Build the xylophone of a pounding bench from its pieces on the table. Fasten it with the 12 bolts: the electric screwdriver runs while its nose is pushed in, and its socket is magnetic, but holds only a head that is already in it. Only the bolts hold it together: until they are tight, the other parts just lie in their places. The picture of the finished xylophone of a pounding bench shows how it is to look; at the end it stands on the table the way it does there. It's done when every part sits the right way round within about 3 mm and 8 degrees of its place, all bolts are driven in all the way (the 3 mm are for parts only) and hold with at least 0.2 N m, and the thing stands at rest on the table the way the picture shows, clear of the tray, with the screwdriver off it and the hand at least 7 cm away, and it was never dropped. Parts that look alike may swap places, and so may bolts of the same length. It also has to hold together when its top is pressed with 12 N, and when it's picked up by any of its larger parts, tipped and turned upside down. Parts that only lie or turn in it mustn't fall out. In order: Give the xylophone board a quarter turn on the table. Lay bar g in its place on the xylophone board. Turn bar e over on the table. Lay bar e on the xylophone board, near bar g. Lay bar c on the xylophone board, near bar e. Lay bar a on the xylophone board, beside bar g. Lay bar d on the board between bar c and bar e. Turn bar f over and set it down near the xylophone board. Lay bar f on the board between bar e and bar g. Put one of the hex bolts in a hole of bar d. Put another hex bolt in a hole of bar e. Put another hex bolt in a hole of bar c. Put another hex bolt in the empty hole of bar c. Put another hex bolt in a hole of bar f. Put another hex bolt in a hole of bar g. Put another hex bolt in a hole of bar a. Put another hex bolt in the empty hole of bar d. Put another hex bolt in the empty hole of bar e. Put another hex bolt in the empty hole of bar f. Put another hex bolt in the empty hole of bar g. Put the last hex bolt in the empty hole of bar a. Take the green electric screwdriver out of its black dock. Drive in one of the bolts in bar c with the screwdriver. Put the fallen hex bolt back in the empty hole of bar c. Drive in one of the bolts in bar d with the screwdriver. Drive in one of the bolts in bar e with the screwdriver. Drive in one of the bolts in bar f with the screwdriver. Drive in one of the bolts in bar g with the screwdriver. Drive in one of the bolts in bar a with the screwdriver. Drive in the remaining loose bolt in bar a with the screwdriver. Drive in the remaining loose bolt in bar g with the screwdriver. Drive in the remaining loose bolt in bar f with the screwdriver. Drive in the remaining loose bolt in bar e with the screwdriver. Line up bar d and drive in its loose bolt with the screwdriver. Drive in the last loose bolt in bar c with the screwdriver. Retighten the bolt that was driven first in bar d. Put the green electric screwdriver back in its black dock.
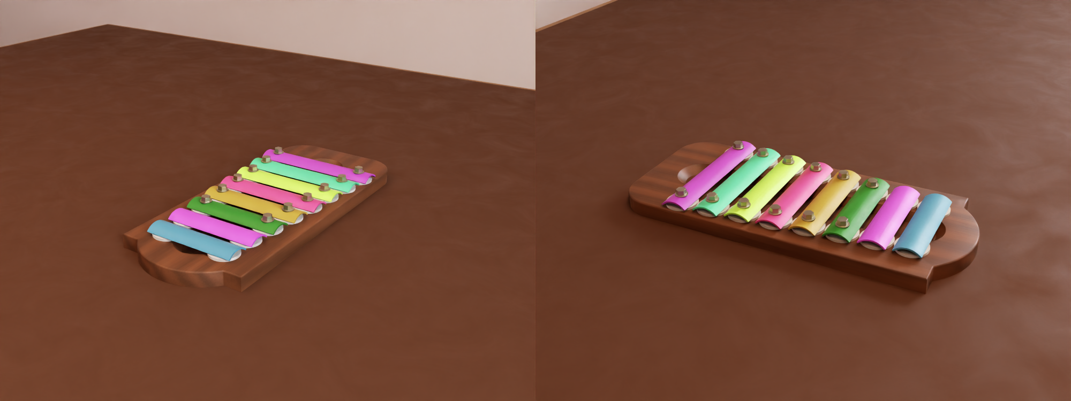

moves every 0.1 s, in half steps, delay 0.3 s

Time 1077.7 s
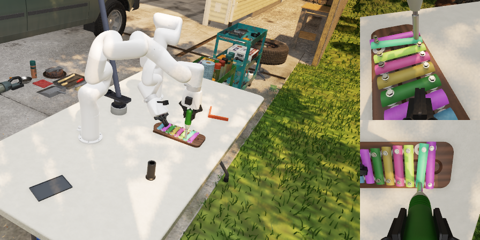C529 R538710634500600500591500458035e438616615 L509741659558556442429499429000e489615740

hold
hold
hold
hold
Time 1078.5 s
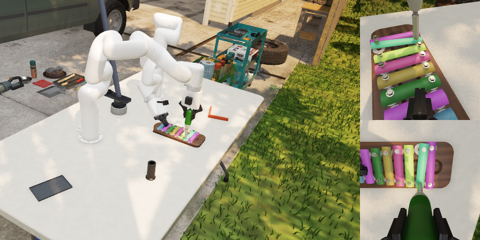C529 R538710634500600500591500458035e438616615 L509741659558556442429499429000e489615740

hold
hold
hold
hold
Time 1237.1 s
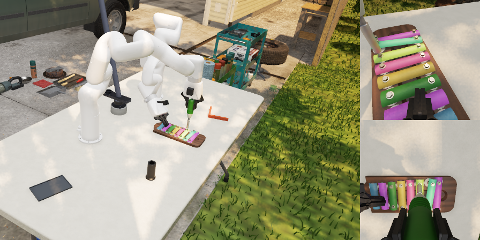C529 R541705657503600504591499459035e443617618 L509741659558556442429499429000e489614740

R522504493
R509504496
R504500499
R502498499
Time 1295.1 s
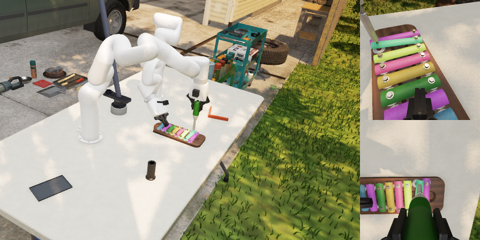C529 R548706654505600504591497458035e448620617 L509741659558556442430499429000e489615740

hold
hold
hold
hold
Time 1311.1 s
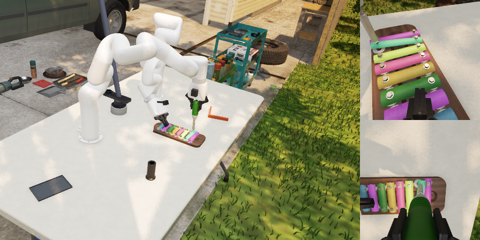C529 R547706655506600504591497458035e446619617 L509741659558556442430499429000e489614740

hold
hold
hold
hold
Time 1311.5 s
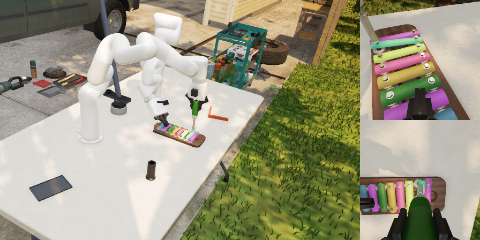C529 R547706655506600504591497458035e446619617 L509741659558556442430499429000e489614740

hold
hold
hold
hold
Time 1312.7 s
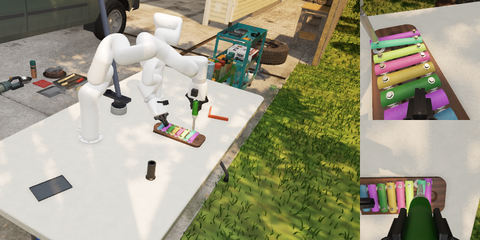C529 R547706655505600504591497458035e446619617 L509741659558556442430499429000e489614740

hold
hold
hold
hold
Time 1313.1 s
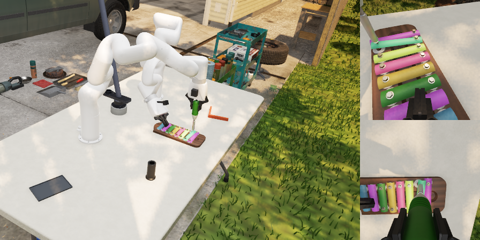C529 R547706655505600504591497458035e447619617 L509741659558556442430499429000e489614740

hold
hold
hold
hold
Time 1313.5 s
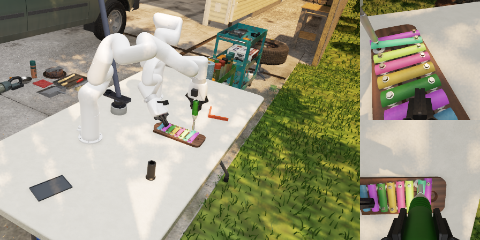C529 R547706655505600504591497458035e447619617 L509741659558556442430499429000e489614740

hold
hold
hold
hold
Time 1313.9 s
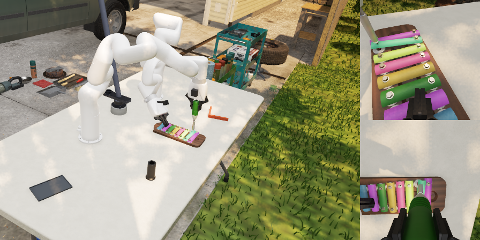C529 R547706655505600504591497458035e447619617 L509741659558556442430499429000e489614740

hold
hold
hold
hold
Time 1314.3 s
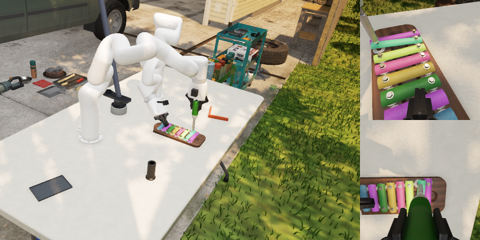C529 R547706655505600504591497458035e447619617 L509741659558556442430499429000e489614740

hold
hold
hold
hold
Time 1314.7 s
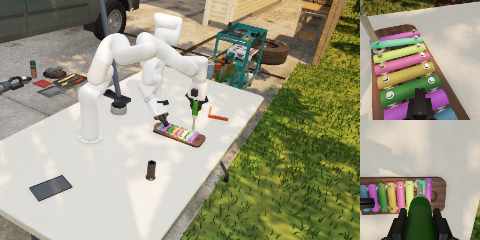C529 R547706655505600504591497458035e447619617 L509741659558556442430499429000e489614740

hold
hold
hold
hold
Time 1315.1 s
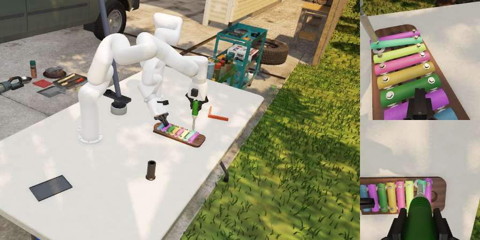C529 R547706655505600504591497458035e447619617 L509741659558556442430499429000e489614740

hold
hold
hold
hold
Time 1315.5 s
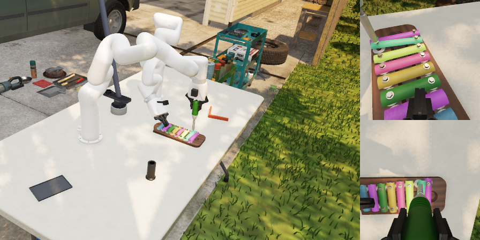C529 R547706655505600504591497458035e447619617 L509741659558556442430499429000e489614740

hold
hold
hold
hold
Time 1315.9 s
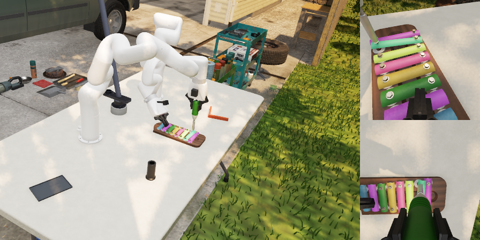C529 R547706655505600504591497458035e447619617 L509741659558556442430499429000e489614740

hold
hold
hold
hold
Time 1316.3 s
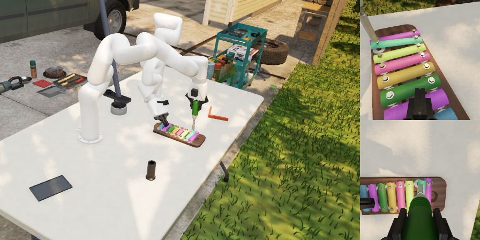C529 R547706655505600504591497458035e447619617 L509741659558556442429499429000e489614740

hold
hold
hold
hold
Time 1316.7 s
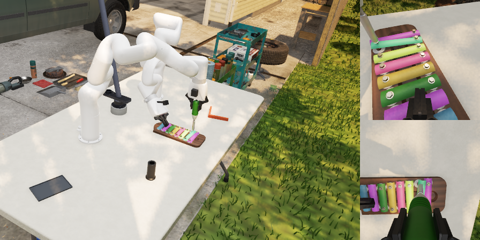C529 R547706655505600504591497458035e447619617 L509741659558556442429499429000e489614740

hold
hold
hold
hold
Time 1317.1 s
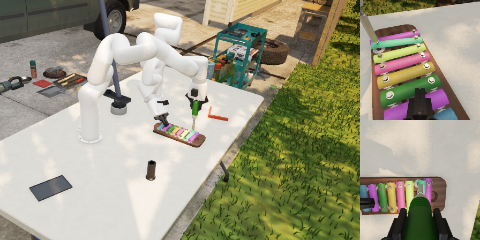C529 R547706655505600504591497458035e447619617 L509741659558556442429499429000e489614740

hold
hold
hold
hold
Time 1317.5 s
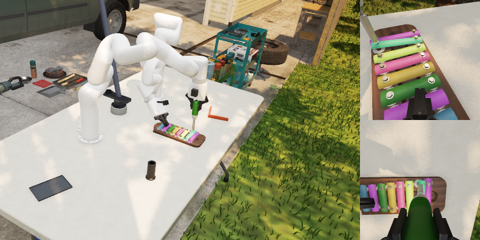C529 R547706655505600504591497458035e447620617 L509741659558556442429499429000e489614740

hold
hold
R500502500
hold
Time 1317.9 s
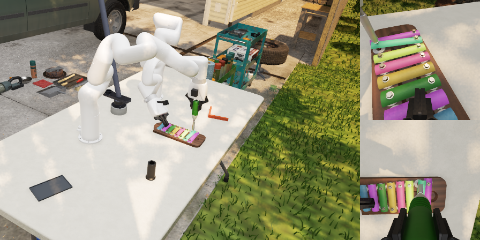C529 R547706655505600504591497458035e447620617 L509741659558556442429499429000e489614740

R502502499
R502500499
R503500498
R503500498
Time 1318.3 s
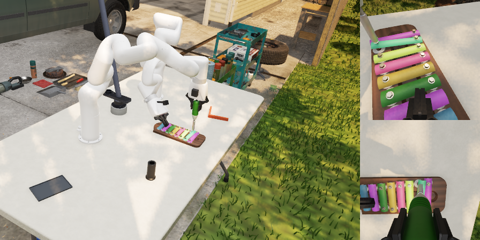C529 R547706655505600504591498458035e447620617 L509741659558556442429499429000e489614740

R505500497
R505500497
R505500497
R506498498
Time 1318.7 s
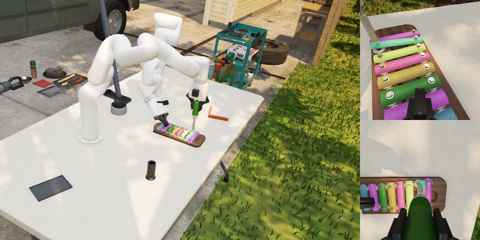C529 R548706655503600505591499458035e448620617 L509741659558556442429499429000e489614740

R506496498
R505496497
R505496497
R505496497
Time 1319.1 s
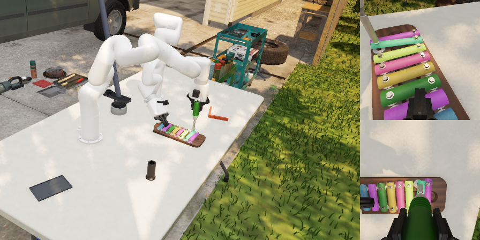C529 R548707654502600505591500458035e449621616 L509741659558556442429499429000e489614740

hold
hold
hold
hold
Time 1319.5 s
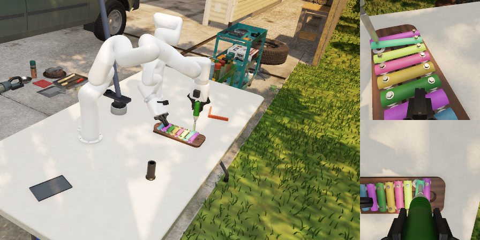C529 R549707654503600505591500458035e449621616 L509741659558556442429499429000e489614740

hold
hold
hold
hold
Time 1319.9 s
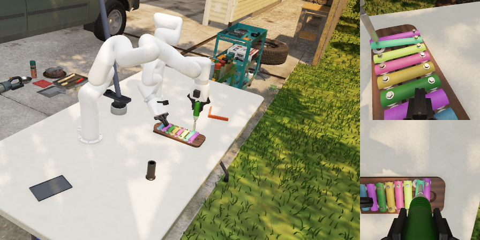C529 R549707654503600505591500458035e450621616 L509741659558556442429499429000e489614740

hold
hold
hold
hold
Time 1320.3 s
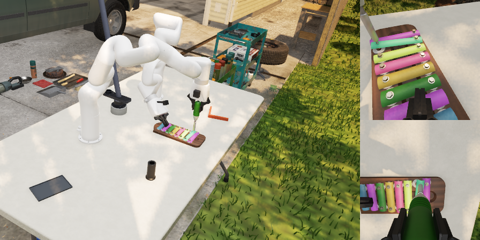C529 R549707654503600505591500458035e450621616 L509741659558556442429499429000e489614740

hold
hold
hold
hold
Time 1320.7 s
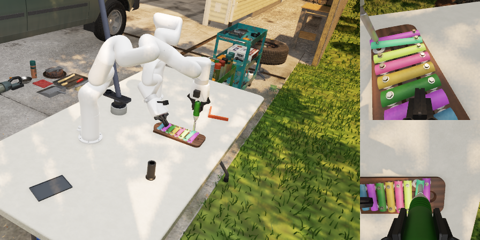C529 R549707654503600505591500458035e450621616 L509741659558556442429499429000e489614740

hold
hold
hold
hold
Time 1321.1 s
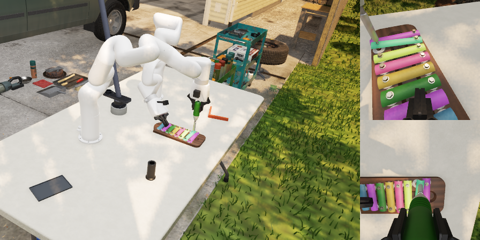C529 R549706654503600505591500458035e450621616 L509741659558556442429499429000e489614740

hold
hold
hold
hold
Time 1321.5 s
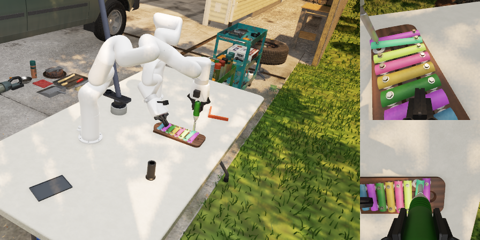C529 R549706654503600505591500458035e450621616 L509741659558556442429499429000e489614740

hold
hold
hold
hold
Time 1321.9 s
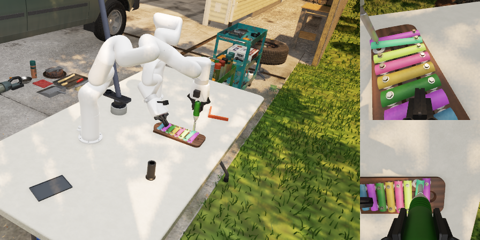C529 R549706654503600505591500458035e450621616 L509741659558556442429499429000e489614740

hold
hold
hold
hold
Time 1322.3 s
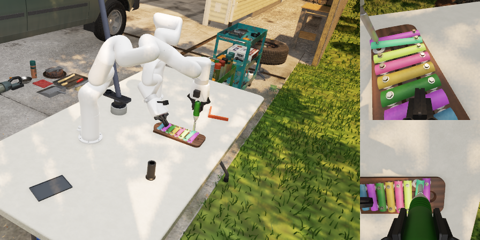C529 R549706654503600505591500458035e450621616 L509741659558556442429499429000e489614740

hold
hold
hold
hold
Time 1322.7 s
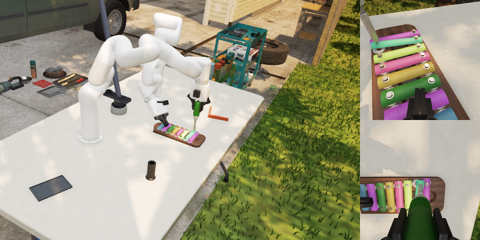C529 R549706654503600505591500458035e450621616 L509741659558556442429499429000e489614740

hold
hold
hold
hold
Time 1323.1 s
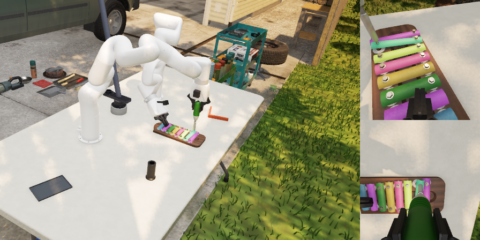C529 R549706654503600505591500458035e450621616 L509741659558556442429499429000e489614740

hold
hold
hold
hold
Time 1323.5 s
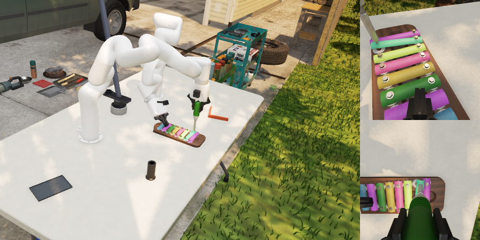C529 R549706654503600505591500458035e450621616 L509741659558556442429499429000e489614740

hold
hold
hold
hold
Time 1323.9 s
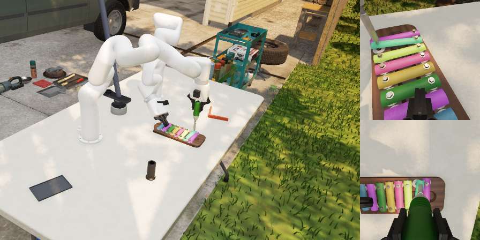C529 R549706654503600505591500458035e450621616 L509741659558556442429499429000e489614740

hold
hold
hold
hold
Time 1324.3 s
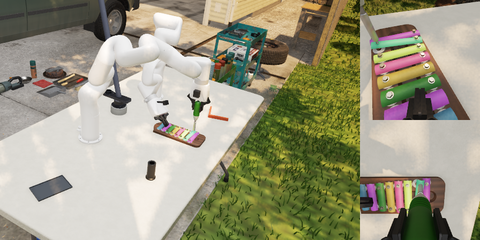C529 R549706654503600505591500458035e450621616 L509741659558556442429499429000e489614740

hold
hold
hold
hold
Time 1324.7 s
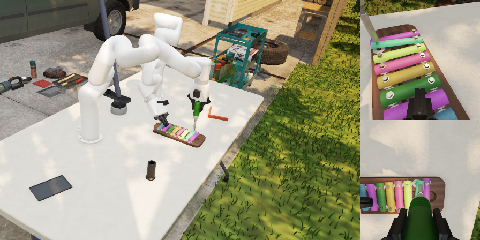C529 R549706654503600505591500458035e450621616 L509741659558556442429499429000e489614740

hold
hold
hold
hold
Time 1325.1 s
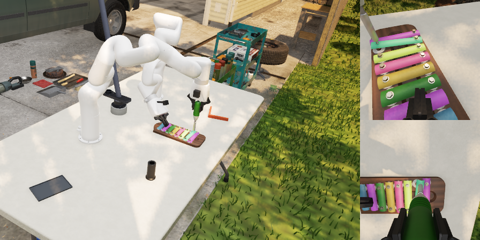C529 R549706654503600505591500458035e450621616 L509741659558556442429499429000e489614740

hold
hold
hold
hold
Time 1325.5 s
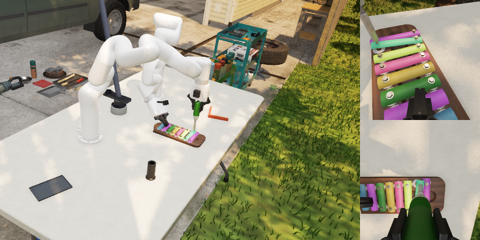C529 R549706654503600505591500458035e450621616 L509741659558556442429499429000e489614740

hold
hold
hold
hold
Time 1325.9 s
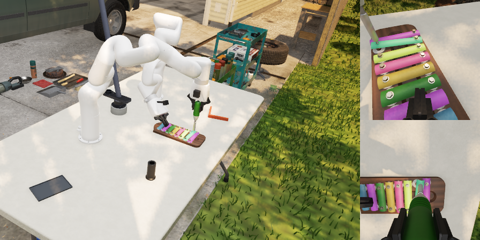C529 R549706654503600505591500458035e450621616 L509741659558556442429499429000e489614740

hold
hold
hold
hold
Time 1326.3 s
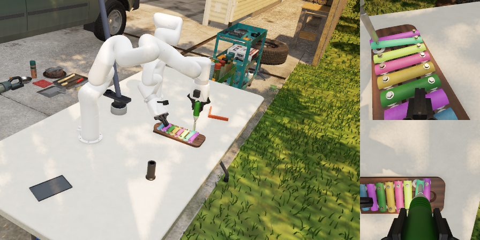C529 R549706654503600505591500458035e450621616 L509741659558556442429499429000e489614740

hold
hold
hold
hold
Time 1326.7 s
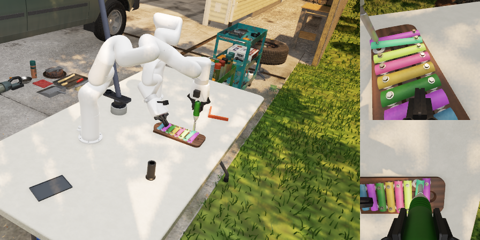C529 R549706654503600505591500458035e450621616 L509741659558556442429499429000e489614740

hold
hold
hold
hold
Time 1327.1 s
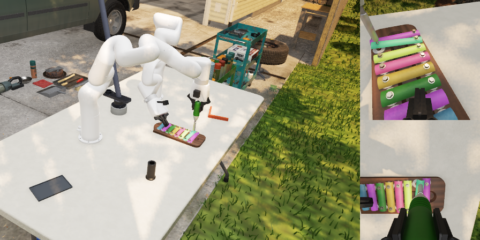C529 R549706654503600505591500458035e450621616 L509741659558556442429499429000e489614740

hold
R500496500
R498492501
R498488501
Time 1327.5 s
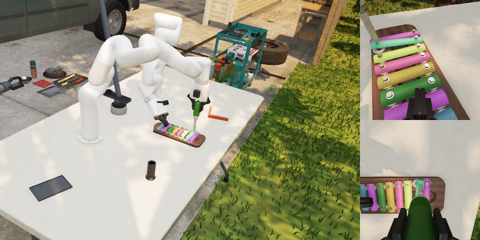C529 R549706654503600505591500458035e450621616 L509741659558556442429499429000e489614740

R498486501
R500486500
R500482500
R500472500
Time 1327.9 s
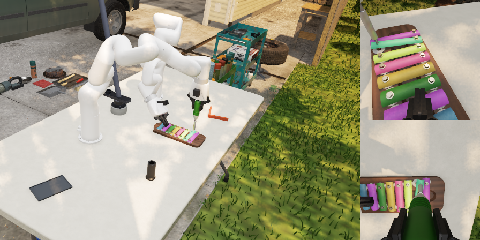C529 R549705654503600505591499458035e449621616 L509741659558556442430499429000e489614740

R498460497
R487464480
R475478459
R464490438
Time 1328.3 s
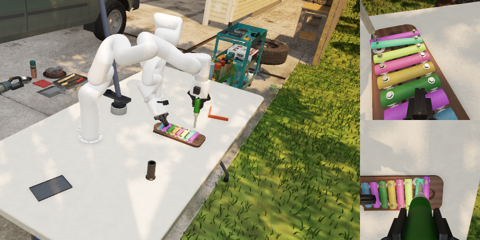C529 R549700654504600505591499458035e448620617 L509741659558556442430499429000e489614740

R457490428
R452490424
R452490421499500503500
R454490423
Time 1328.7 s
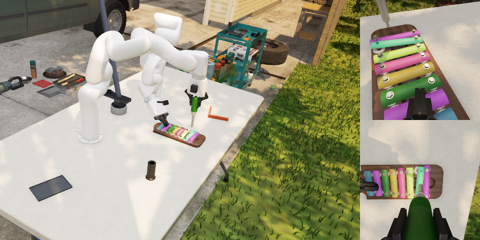C529 R543696644504600505591498458035e441616616 L509741659558556442430499429000e489614740

R453492426
R455494424
R455494422
R454492420
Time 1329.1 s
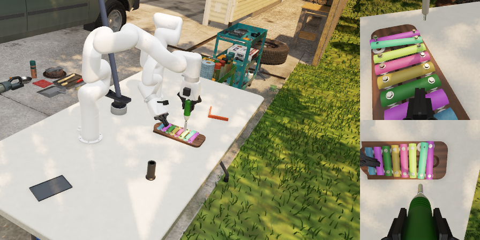C529 R533695628503600505591499458035e428612617 L509741659558556442430499429000e489615740

R453490426
R452490424
R452494424501500502500
R455492424
